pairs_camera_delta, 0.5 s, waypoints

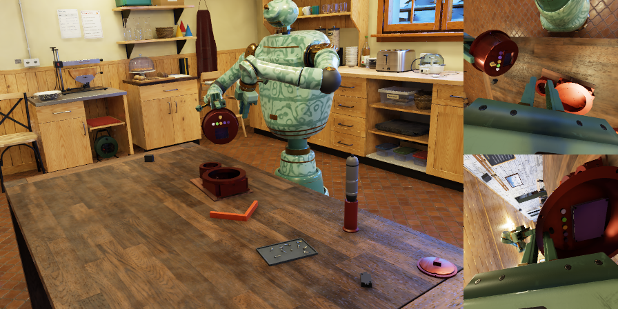R -59 -205 1916, 17 36 -92, 10 92 38, 13. L 47 -168 1712, -12 76 64, 38 63 -68, 20. Base. Camera 615, -6 -96 -29

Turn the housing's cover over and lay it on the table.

R: position x=+15 y=-20 z=-8 rotation rx=-7.3 ry=-13.7 rz=-2.3 grip=-13 | L: position x=-13 y=-1 z=+34 rotation rx=+25.6 ry=-4.5 rz=+10.0 | base forward=+0 left=+0 turn_left=+0.0
